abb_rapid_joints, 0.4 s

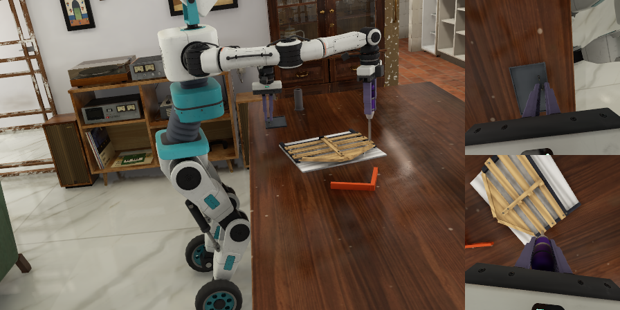R joints 90 31 -88 42 -92 91 -123, 624 -348 148, 0 0 -100, 73 69 0, 35. L joints 64 36 -81 114 -110 93 153, 364 121 32, -5 1 -100, -97 23 5, 12. Torso joints 336. Base. Camera -128 -1794 663, 14 92 -37, 97 -20 -13
T_ROB_R: MoveAbsJ [89.8,31.1,-87.6,41.8,-91.6,91.4,-122.7], vmax, fine, tool0;
T_ROB_R: g_MoveTo 35.2;
T_ROB_L: MoveAbsJ [63.6,35.5,-81.0,113.9,-109.7,93.5,153.0], vmax, fine, tool0;
T_ROB_L: g_MoveTo 12.0;
Set_torso [335.6];
Set_base [0.0,0.0,0.0];

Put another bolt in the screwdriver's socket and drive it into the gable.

T_ROB_R: MoveAbsJ [89.2,30.7,-87.8,40.8,-91.7,90.9,-123.1], vmax, fine, tool0;
T_ROB_R: g_MoveTo 0.4;
T_ROB_L: MoveAbsJ [63.9,33.4,-80.8,107.0,-104.8,95.5,148.7], vmax, fine, tool0;
